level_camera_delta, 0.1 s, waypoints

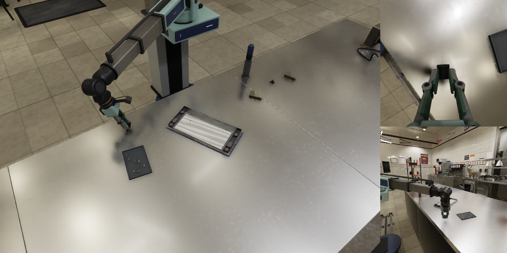R -307 846 783, 34 94 2, 6 0 -100, 21. Base. Camera 1647, -1 74 67, 100 1 0

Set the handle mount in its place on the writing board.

R500500500500500500496 B500478500
